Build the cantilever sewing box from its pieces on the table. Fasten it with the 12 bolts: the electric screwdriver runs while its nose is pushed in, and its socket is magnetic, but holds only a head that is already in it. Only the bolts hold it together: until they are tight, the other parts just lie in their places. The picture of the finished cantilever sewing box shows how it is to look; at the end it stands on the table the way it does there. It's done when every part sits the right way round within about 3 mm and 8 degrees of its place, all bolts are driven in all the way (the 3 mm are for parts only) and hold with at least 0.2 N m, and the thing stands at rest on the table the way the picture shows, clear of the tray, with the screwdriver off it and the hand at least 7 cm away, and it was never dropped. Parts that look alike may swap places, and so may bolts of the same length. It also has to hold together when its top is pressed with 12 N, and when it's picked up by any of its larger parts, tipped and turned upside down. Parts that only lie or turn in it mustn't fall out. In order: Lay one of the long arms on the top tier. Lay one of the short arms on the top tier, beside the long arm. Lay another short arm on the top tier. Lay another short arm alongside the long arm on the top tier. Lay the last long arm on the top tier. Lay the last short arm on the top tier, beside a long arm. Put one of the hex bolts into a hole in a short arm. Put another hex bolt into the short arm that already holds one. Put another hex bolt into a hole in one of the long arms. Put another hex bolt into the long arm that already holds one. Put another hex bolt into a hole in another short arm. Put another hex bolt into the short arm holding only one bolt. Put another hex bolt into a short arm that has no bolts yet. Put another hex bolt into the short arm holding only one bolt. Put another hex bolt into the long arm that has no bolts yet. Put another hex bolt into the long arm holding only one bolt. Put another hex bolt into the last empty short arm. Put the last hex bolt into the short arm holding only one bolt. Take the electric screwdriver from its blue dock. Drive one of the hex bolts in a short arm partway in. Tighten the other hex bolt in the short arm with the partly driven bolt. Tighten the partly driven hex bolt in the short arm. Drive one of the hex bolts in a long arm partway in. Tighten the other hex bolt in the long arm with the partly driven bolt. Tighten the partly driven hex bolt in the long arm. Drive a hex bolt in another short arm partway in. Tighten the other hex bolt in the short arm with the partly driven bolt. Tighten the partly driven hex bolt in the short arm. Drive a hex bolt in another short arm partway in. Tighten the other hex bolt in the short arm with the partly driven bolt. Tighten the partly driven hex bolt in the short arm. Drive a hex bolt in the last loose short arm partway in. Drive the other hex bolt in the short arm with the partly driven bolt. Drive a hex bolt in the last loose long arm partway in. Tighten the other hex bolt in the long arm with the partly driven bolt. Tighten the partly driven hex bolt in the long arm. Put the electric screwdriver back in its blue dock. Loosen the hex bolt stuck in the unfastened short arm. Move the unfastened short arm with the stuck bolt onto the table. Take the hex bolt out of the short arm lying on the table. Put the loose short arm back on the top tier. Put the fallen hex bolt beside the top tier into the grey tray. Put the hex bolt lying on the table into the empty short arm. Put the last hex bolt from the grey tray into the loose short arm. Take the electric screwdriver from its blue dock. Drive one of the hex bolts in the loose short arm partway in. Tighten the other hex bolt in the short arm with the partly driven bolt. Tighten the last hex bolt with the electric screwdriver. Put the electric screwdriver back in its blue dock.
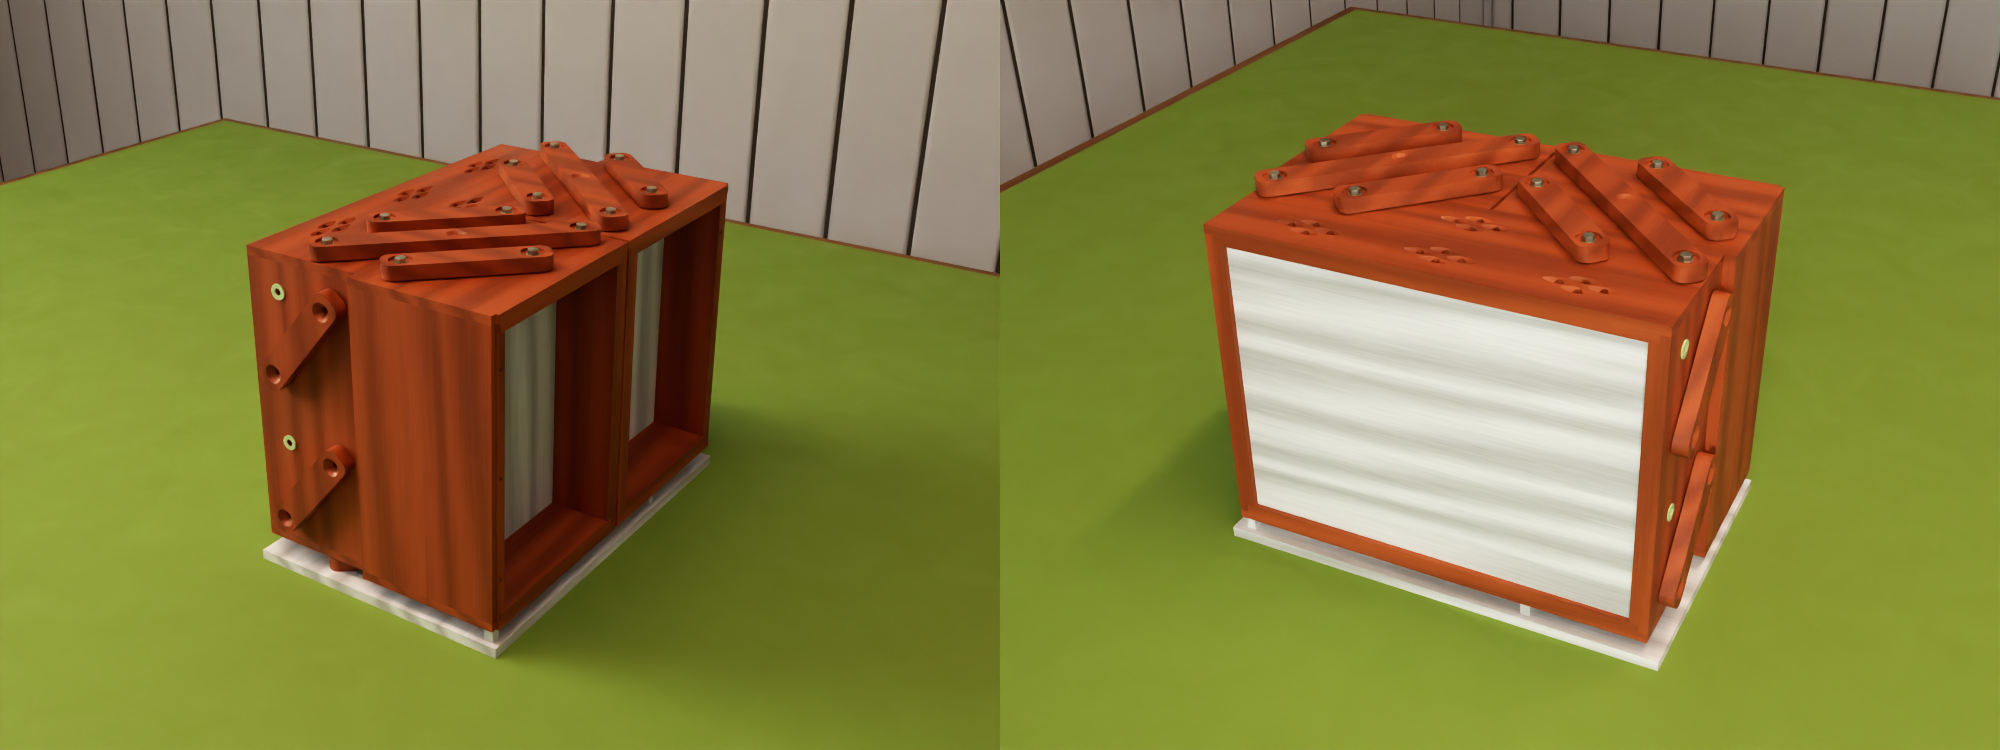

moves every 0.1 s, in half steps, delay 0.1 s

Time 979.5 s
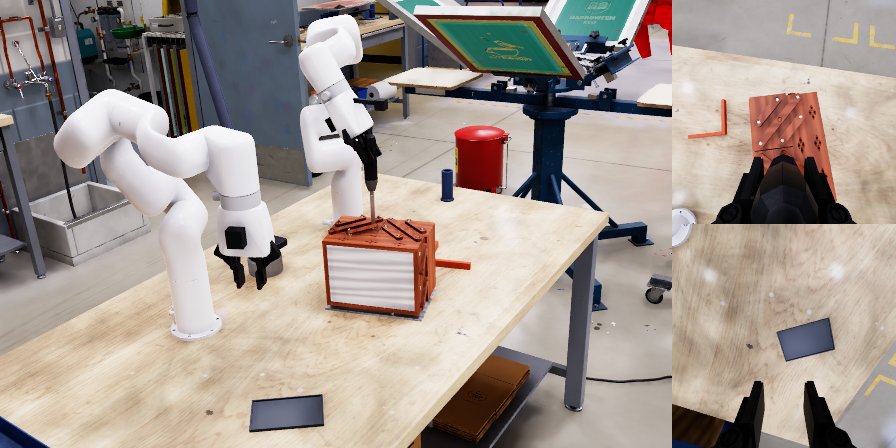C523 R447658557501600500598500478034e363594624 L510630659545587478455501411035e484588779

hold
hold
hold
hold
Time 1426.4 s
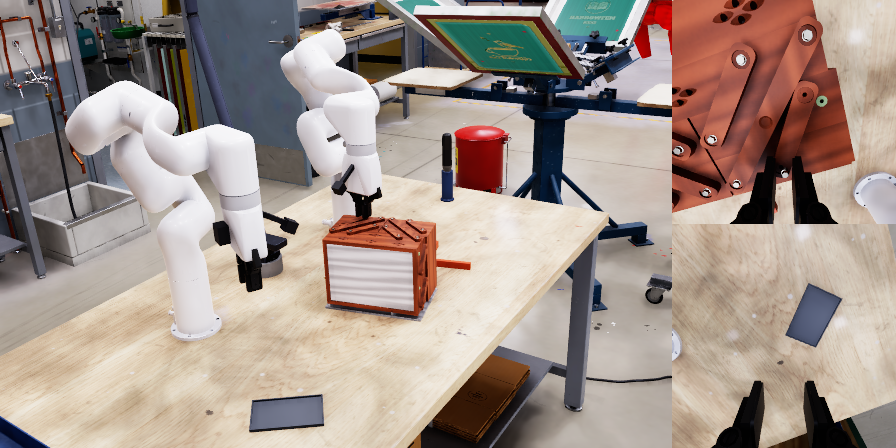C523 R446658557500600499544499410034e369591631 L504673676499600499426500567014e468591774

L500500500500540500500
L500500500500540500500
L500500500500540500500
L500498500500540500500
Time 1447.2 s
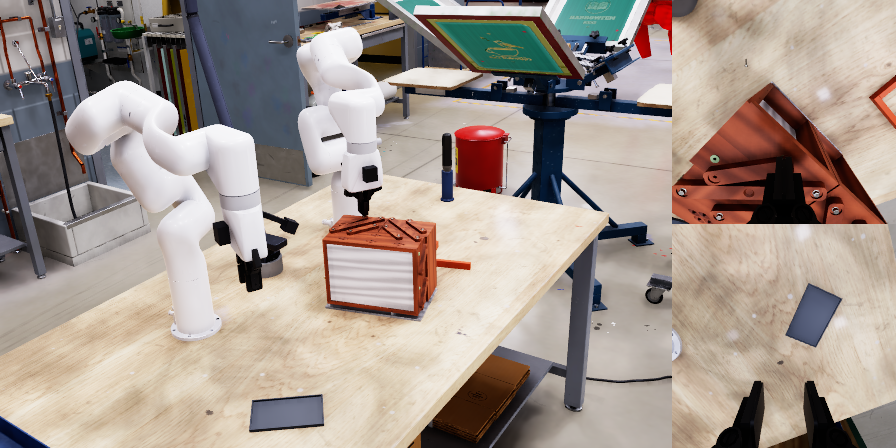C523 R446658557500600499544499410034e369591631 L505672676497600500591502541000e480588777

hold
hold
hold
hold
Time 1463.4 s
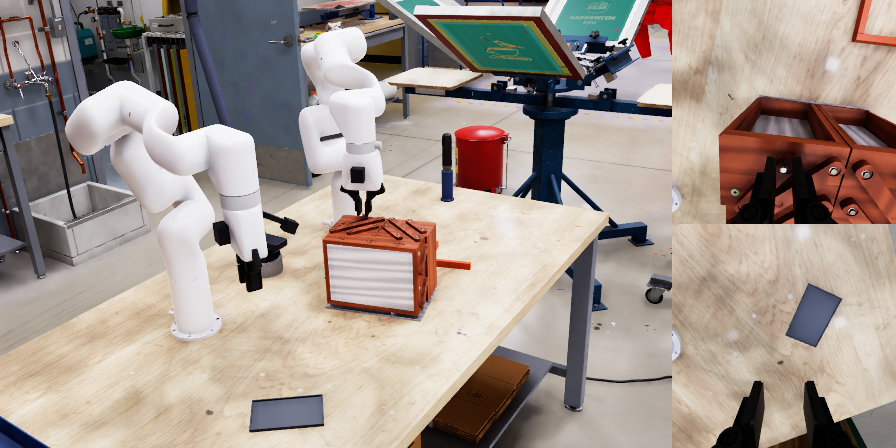C523 R446658557500600499544499410034e369591631 L505672675498600502596502471014e483588777

L500500500498540500500
L500502500500540500500
L500500500500540500500
L498500500500540500500
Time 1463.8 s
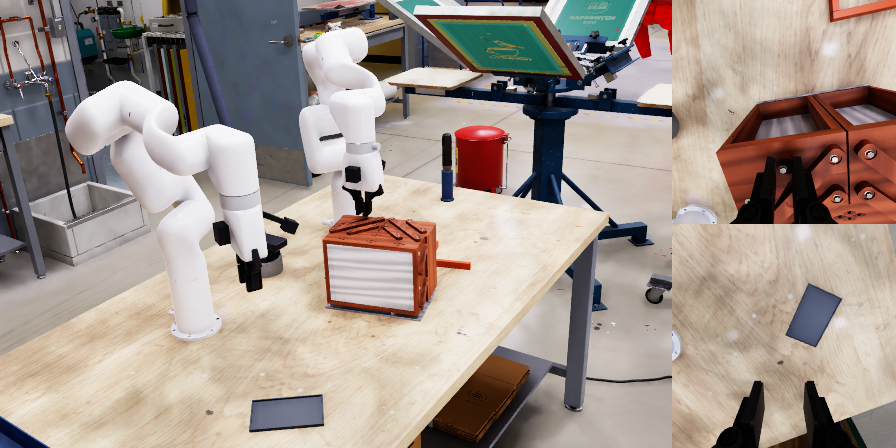C523 R446658557500600499544499410034e369591631 L505672675499600502583502445014e484588777

L500500500500540500500
L500502500500540500500
L500500500500542500500
L500500500500542500500
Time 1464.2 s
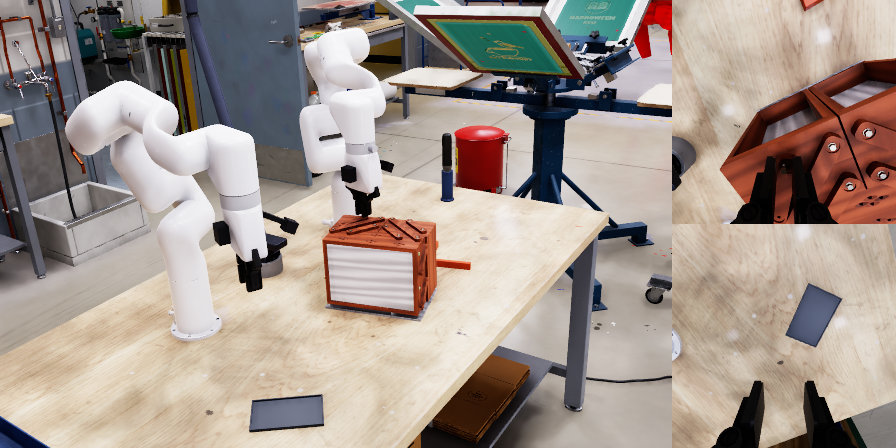C523 R446658557500600499544499410034e369591631 L504672675499600502564502423014e486588777

L500502500500540500500
L498502498500540500500
L500500500500540500500
L502500500500538500500
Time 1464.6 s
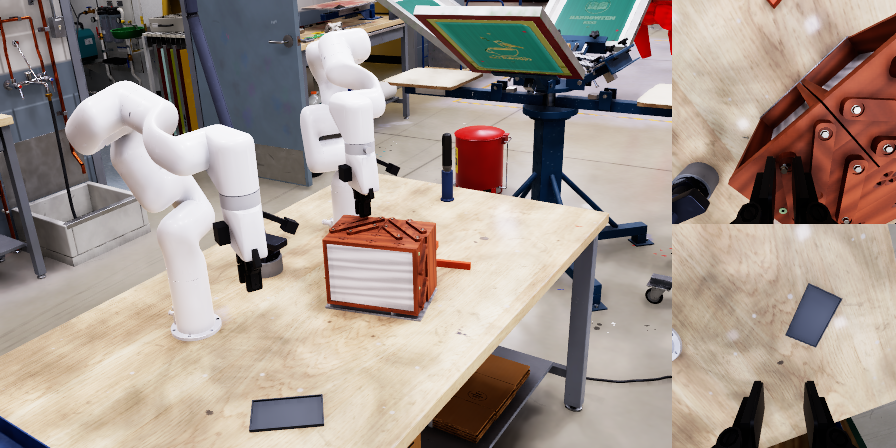C523 R446658557500600499544499410034e369591631 L504672675500600502539502408014e487588778

L500500500500540500500
L500502500500540500500
L500500500500540500500
L498502500500540500500
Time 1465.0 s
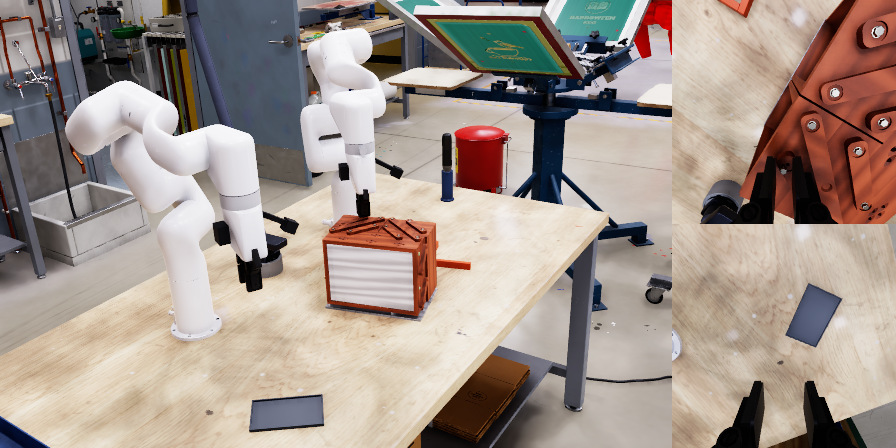C523 R446658557500600499544499410034e369591631 L504672675500600502511502401014e488588778

L500500500500540500500
L500502500500540500500
L500500500500540500500
L500500500500540500500
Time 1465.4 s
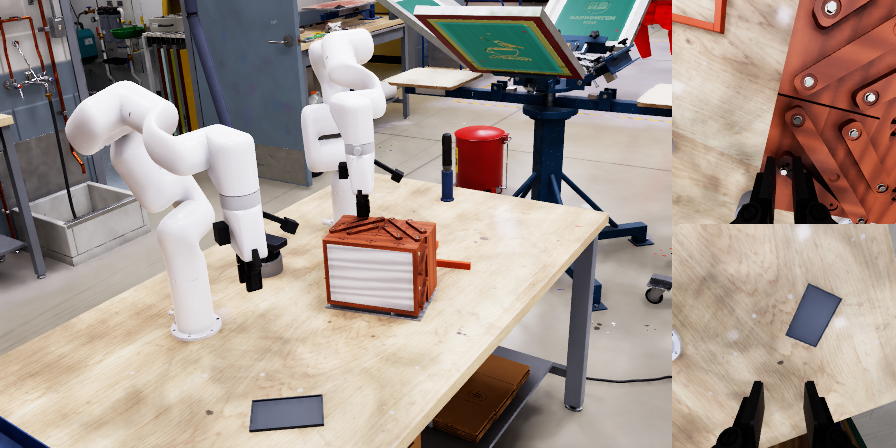C523 R446658557500600499544499410034e369591631 L504672675501600501483501402014e489588778

L500500500500540500500
L500502500500540502500
L500502500500540502500
L500500500500540500500
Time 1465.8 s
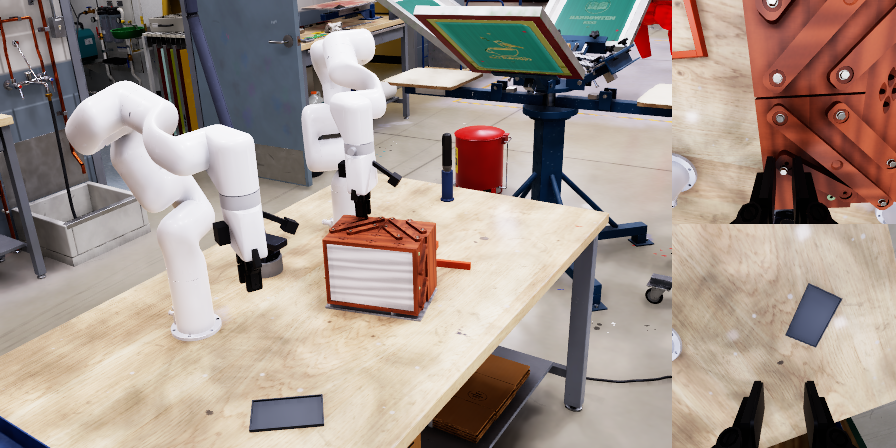C523 R446658557500600499544499410034e369591631 L504672675501600501455501411014e490588779

L498500500498540500500
L500500500498540500500
L500502500500536500500
L500500500500528500500
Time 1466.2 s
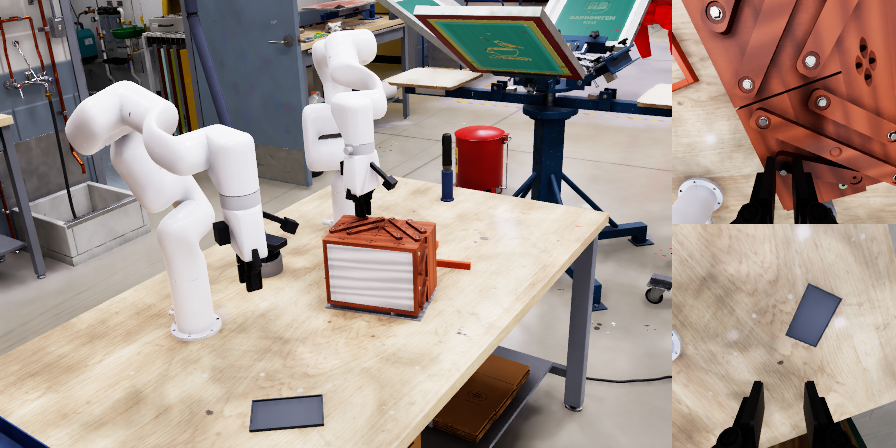C523 R446658557500600499544499410034e369591631 L504673675500600500431500427014e491588779

L500500500500518500500
L500500500500508500500
hold
hold
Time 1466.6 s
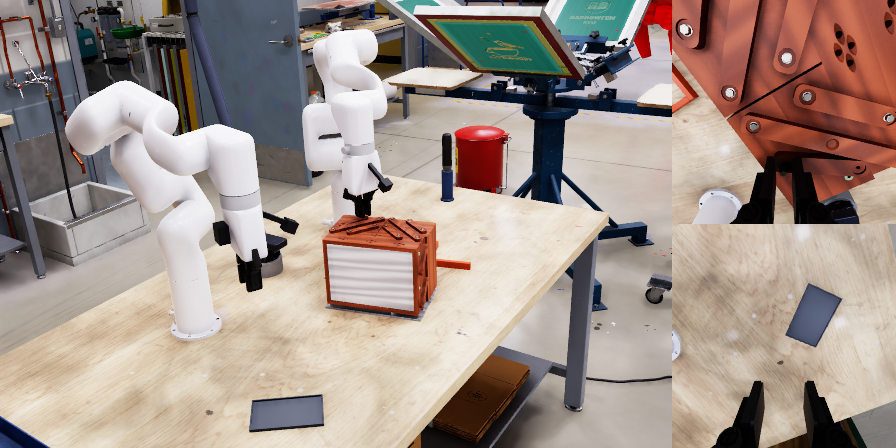C523 R446658557500600499544499410034e369591631 L504673675501600500421500438014e492588779

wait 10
L500502500
hold
hold
hold
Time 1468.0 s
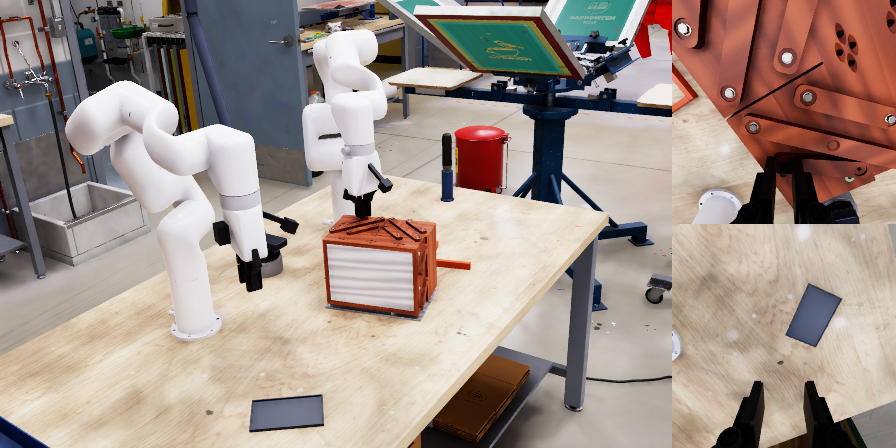C523 R446658557500600499544499410034e369591631 L504673675501600500422501438014e492588779

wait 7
L500500500500500500486
hold
hold
L500500500
hold
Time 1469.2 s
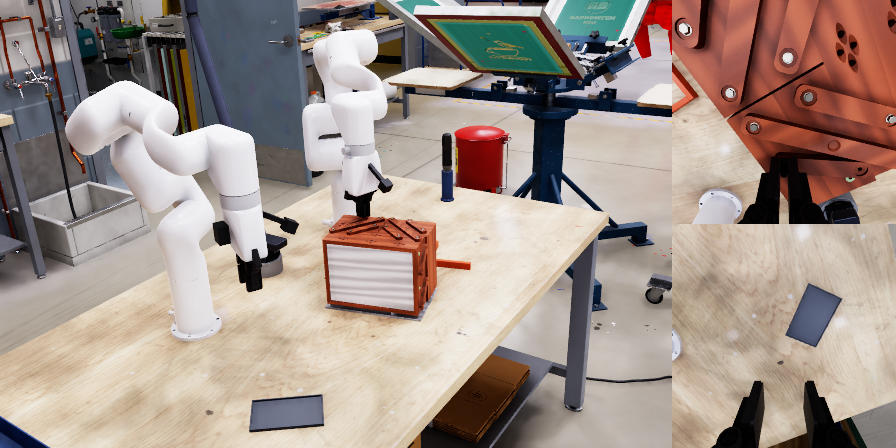C523 R446658557500600499544499410034e369591631 L504673675501600500422501438007e492588779

hold
hold
hold
hold
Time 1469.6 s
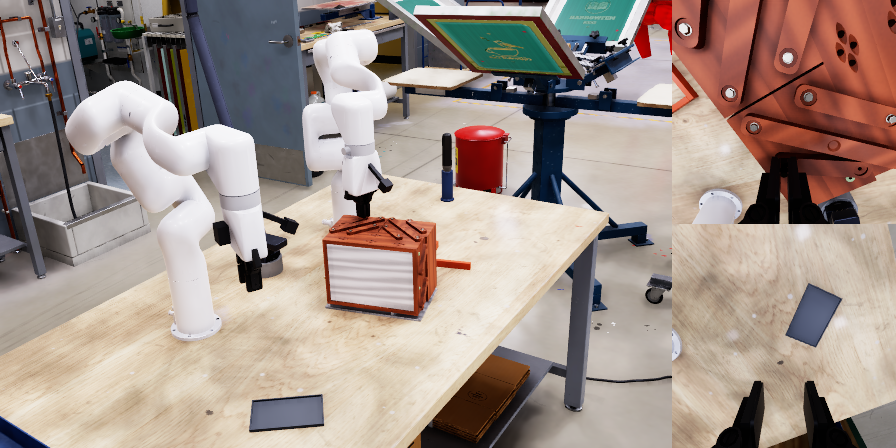C523 R446658557500600499544499410034e369591631 L504673676501600500422501438006e492588779

hold
hold
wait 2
L500500500500496500500
L500500500500486500500
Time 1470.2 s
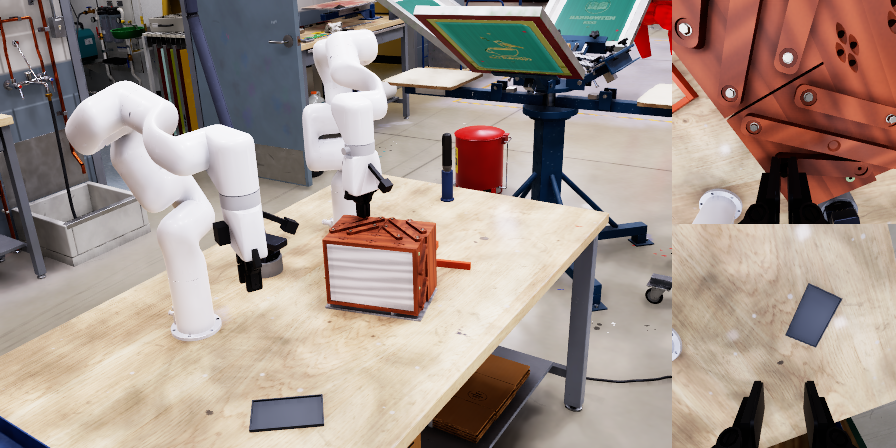C523 R446658557500600499544499410034e369591631 L504673676501600500422501438006e492588779

L500500500500480500500
L500500500500478500500
L500500500500474500500
L500500500500466500500
